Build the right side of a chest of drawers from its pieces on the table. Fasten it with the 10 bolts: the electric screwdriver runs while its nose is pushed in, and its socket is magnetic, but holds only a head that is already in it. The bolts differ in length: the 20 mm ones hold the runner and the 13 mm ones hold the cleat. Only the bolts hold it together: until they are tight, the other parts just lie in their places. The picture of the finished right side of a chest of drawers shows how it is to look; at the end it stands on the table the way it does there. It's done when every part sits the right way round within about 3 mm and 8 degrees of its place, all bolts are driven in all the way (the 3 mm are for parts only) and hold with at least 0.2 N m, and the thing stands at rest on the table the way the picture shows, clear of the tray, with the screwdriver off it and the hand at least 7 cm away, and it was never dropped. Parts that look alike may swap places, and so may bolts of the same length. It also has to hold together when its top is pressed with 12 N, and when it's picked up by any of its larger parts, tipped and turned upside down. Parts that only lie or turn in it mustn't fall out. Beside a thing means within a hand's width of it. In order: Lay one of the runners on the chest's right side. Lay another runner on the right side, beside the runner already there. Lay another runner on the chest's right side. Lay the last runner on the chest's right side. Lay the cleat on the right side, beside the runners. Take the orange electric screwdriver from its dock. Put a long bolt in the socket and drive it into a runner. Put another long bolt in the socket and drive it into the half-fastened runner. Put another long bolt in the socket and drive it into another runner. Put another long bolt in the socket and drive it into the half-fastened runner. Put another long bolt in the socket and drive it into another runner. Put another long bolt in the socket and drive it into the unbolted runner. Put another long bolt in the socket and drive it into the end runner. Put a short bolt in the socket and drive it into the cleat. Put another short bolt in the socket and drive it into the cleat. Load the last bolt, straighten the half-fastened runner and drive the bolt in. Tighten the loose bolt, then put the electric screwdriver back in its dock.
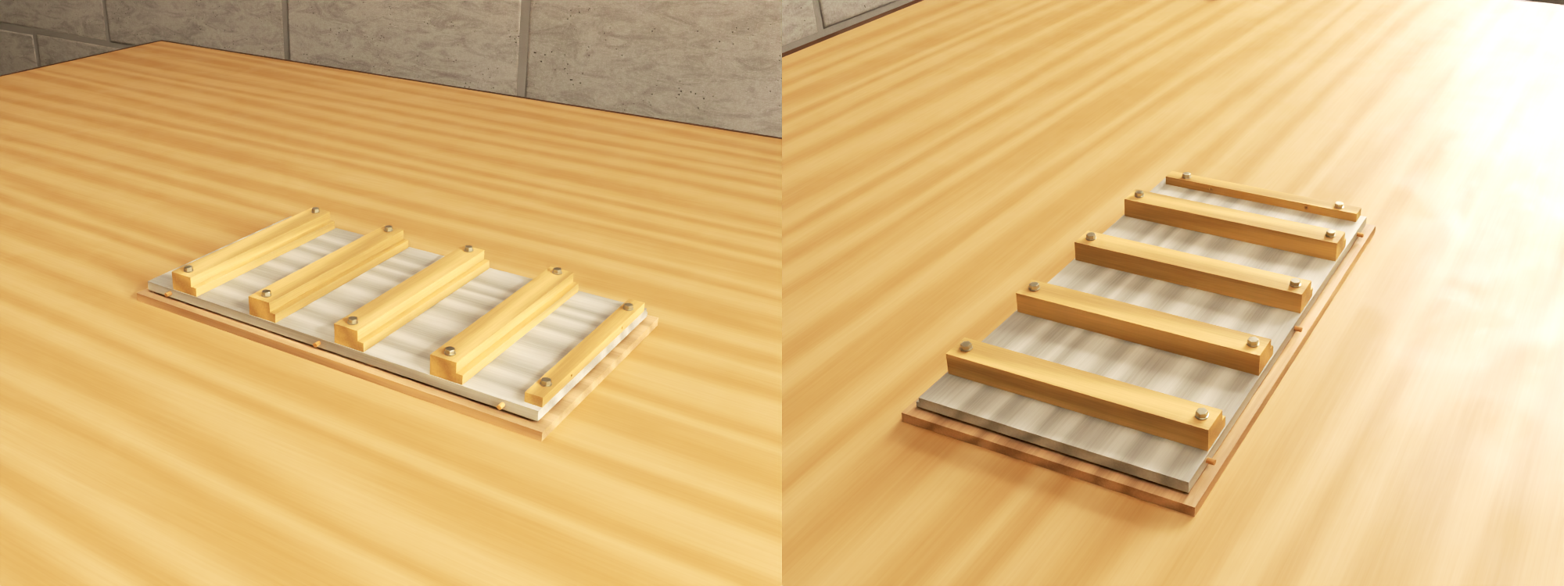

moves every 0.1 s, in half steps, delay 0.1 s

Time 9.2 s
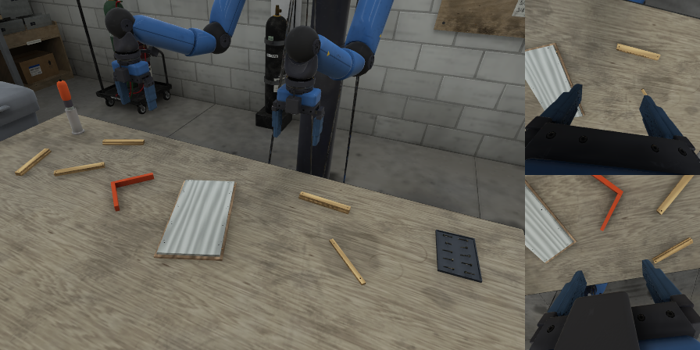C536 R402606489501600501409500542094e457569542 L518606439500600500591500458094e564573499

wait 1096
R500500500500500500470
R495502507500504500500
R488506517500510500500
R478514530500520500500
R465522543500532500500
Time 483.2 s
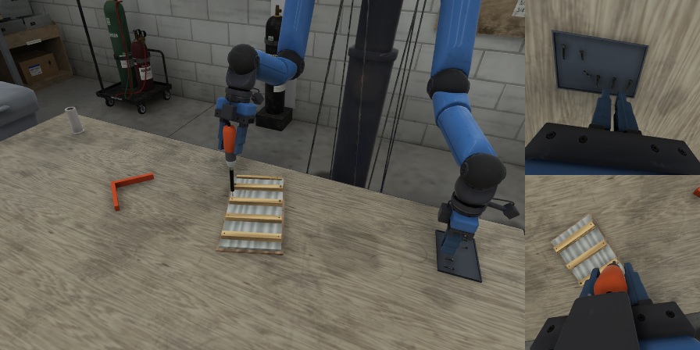C536 R474618442483594471411498545039e517587528 L610657392501600501461501408011e622583469

hold
hold
hold
hold
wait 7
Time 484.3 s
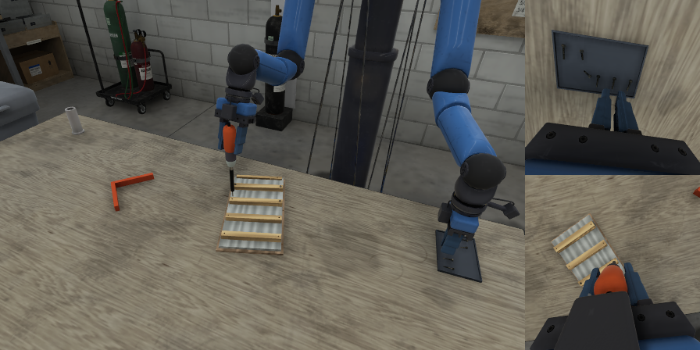C536 R474618442483594471411498545039e517587528 L610657392501600501461501408011e622583469

hold
R501500502
R498504501
R498506501
R498506501
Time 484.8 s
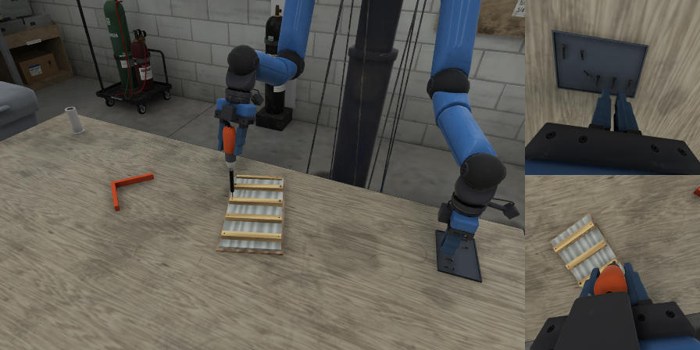C536 R474618442483594470411498545039e518587528 L610657392501600501461501408011e622583469

R497506502
R497506502
R500506503
R500506503
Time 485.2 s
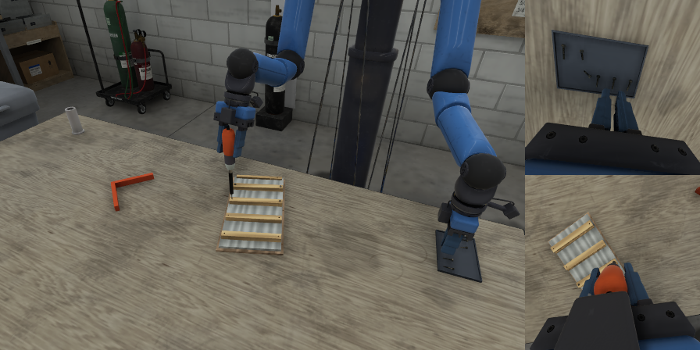C536 R473620442483594471411498545039e518587529 L610657392501600501461501408011e622583469

R498506501
R498506501
R497506502
R497506502
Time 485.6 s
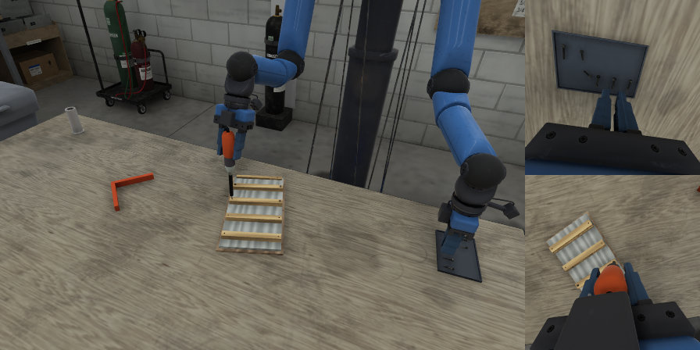C536 R473622442483594470411498545039e518587529 L610657392501600501461501408011e622583469

R498506501
R498504501
R497502502
R497504502
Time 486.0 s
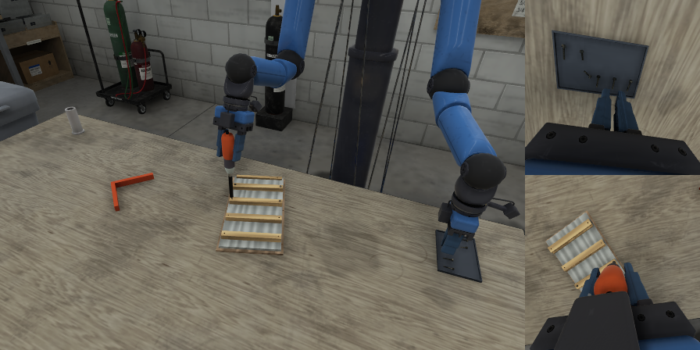C536 R473623442484594470411499545039e518587529 L610657392501600501461501408011e622583469

R498504501501500504500
R498506501
hold
hold
hold
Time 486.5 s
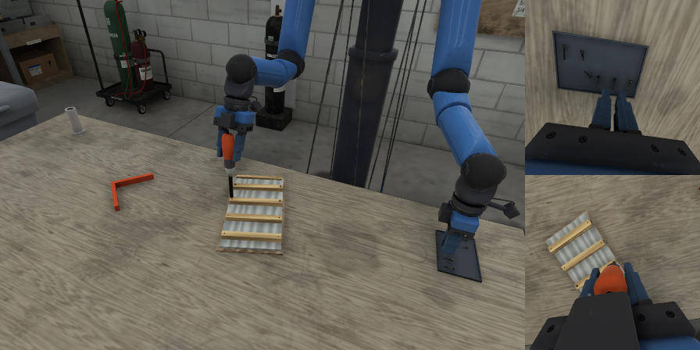C536 R473624442484594470411499545039e518587530 L611657392501600501461501408011e622583469

hold
hold
hold
hold
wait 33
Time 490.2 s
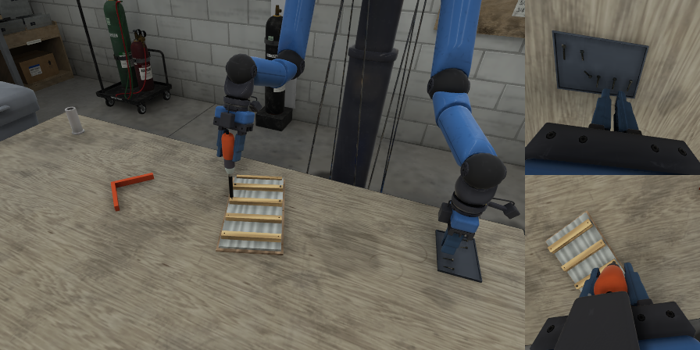C536 R473624442484594470411499545039e518587530 L611657392501600501461501408011e622583469

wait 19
L500500500
R498508501 L502506499
R500510500 L503512498
R500512500 L506520498
R500514500 L508524497
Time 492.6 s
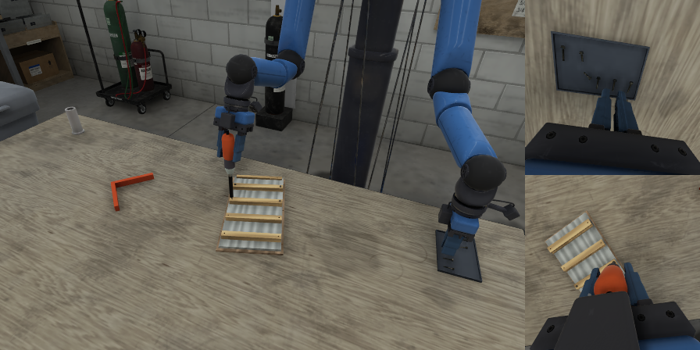C536 R473624442483594470411498545039e518587530 L611658392501600501461501408011e622582469

R499514498 L506524498
L503518498
R498514501 L500514497
L499510498
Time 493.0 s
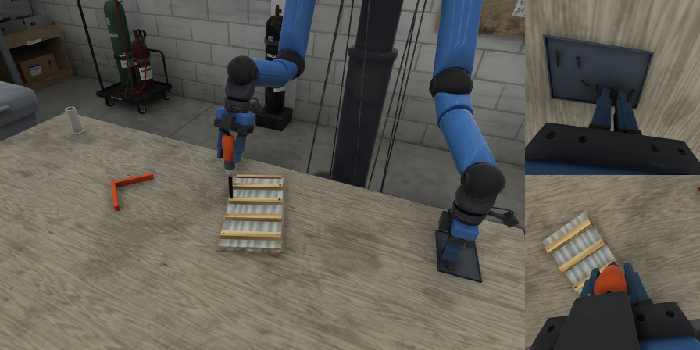C536 R473625442483594470411497545039e518587529 L612663392501600501461501408011e622581467

hold
L499502498
hold
hold
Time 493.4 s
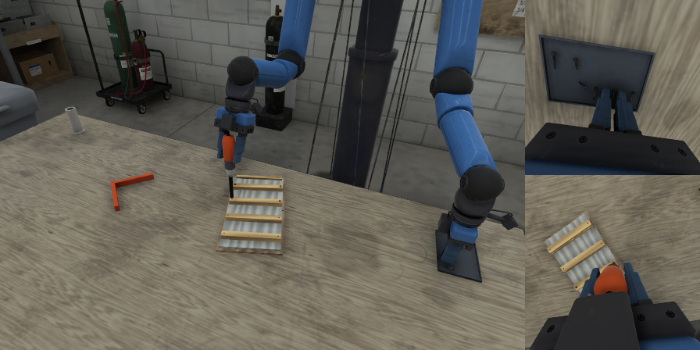C536 R473625442483594470411498545039e518587530 L612665392501600501461501408011e622581466

R500512503
L498500501500500500496
hold
R498512501
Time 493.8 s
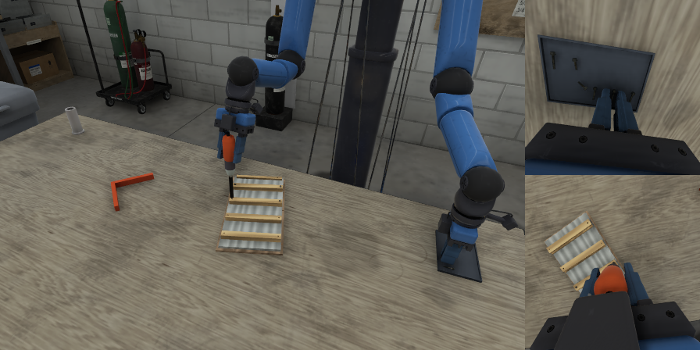C536 R473625442482594470411498545039e518587530 L612665392501600500461501408011e622581466

hold
L499500498500500500497
hold
R500512503
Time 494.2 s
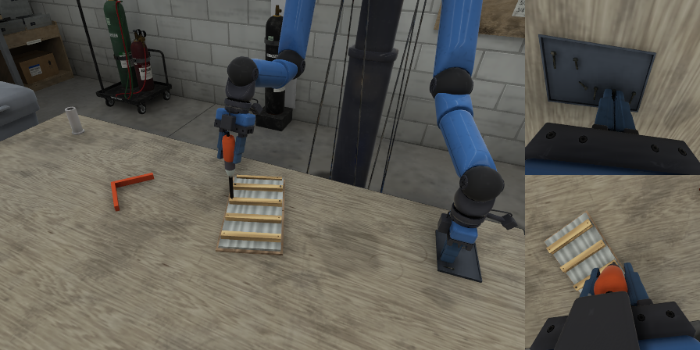C536 R473625442483594470411498545039e518587530 L612665392501600500461501408006e622581467

L499500498500500500508
hold
hold
R498512501
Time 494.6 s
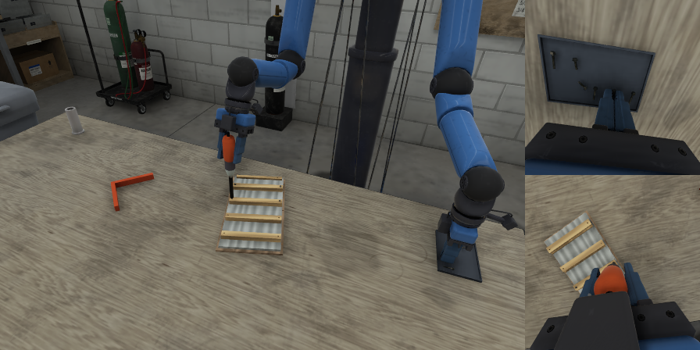C536 R473625442482594469411498545039e518587530 L612665392501600500461501408006e622581466

L500498500
R501512502 L502498499
L503500498
R500512503 L505500496
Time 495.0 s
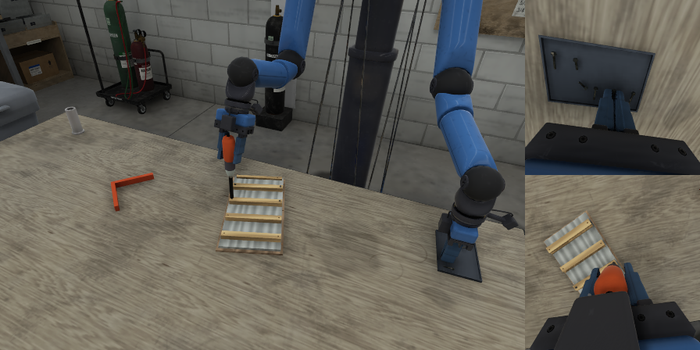C536 R473625442482594470411498545039e518587530 L613665392501600500461501408006e622581467

R498512501
L502502499500500500514
L500502497500500500504
L499500498
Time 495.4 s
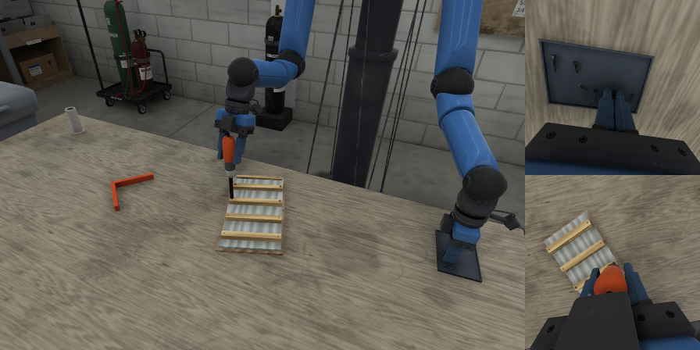C536 R473625442482594470411498545039e518587530 L614665391501600500461501408006e622581466

hold
hold
R501512502
hold
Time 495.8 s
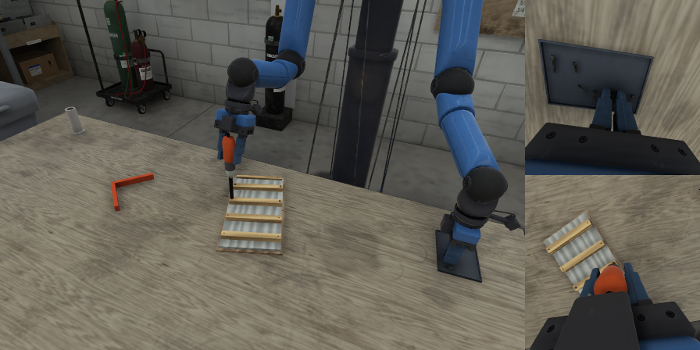C536 R473626442482594470411498545039e518587530 L614665391501600500461500408010e622581466

hold
R498512501
L497500500
L496498501
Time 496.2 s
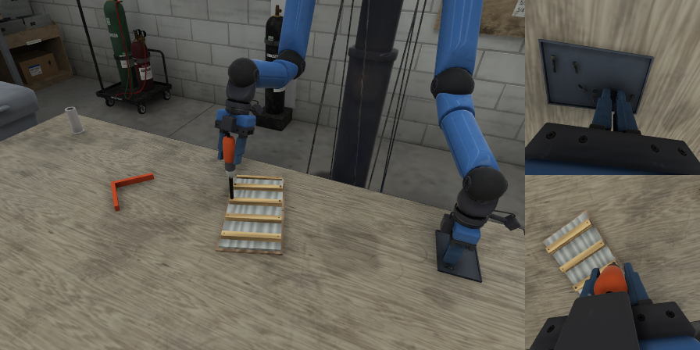C536 R473626442482594470411498545039e518587530 L614665391501600500461500408010e622581466

L494498502
R500512503 L492500503
L494502502
L497504500
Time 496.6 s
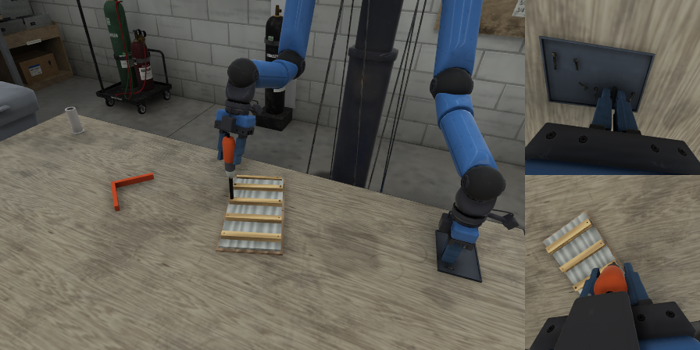C536 R473626442482594470411498545039e518587530 L613664392501600500461501408010e622581467

R500514500 L499504498
L500504497
R500512503
hold
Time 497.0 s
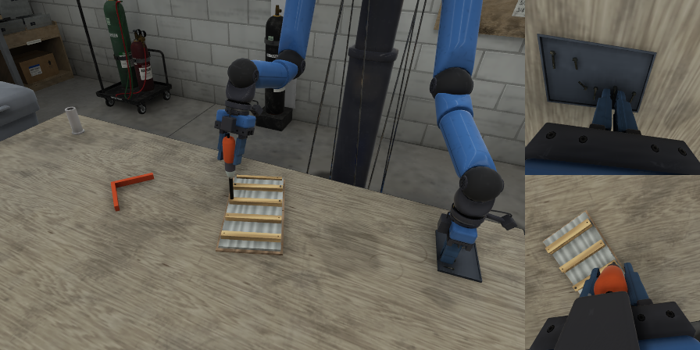C536 R473626442482594470411497545039e518587530 L612665392501600500461500408010e622581466

L497500500500500500490
R498512501
hold
hold
